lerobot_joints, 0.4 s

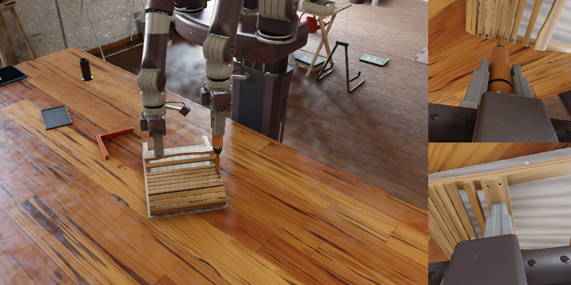R joints -32 55 40 51 6 27 63, 476 83 93, 9 12 -99, -60 -79 -15, 0. L joints 11 24 30 102 1 23 -49, 409 259 226, 1 -1 -100, -59 -80 0, 30. Torso joints 812. Base. Camera 1099 860 825, -61 -54 -58, -67 75 0
{"right_j1.pos": -31.8, "right_j2.pos": 54.7, "right_j3.pos": 40.4, "right_j4.pos": 50.7, "right_j5.pos": 6.3, "right_j6.pos": 26.7, "right_j7.pos": 63.0, "right_grip.pos": 0, "left_j1.pos": 11.5, "left_j2.pos": 24.3, "left_j3.pos": 30.0, "left_j4.pos": 102.2, "left_j5.pos": 0.8, "left_j6.pos": 23.2, "left_j7.pos": -48.7, "left_grip.pos": 32, "t1.pos": 811.6, "forward.pos": 0.0, "left.pos": 0.0, "turn_left.pos": 0.0}

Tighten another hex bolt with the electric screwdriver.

{"right_j1.pos": -31.8, "right_j2.pos": 55.1, "right_j3.pos": 40.3, "right_j4.pos": 50.5, "right_j5.pos": 6.2, "right_j6.pos": 26.6, "right_j7.pos": 63.1, "right_grip.pos": 0, "left_j1.pos": 11.5, "left_j2.pos": 24.6, "left_j3.pos": 30.2, "left_j4.pos": 102.1, "left_j5.pos": 0.6, "left_j6.pos": 22.7, "left_j7.pos": -48.6, "left_grip.pos": 21, "t1.pos": 811.1, "forward.pos": -0.1, "left.pos": 0.2, "turn_left.pos": 0.0}
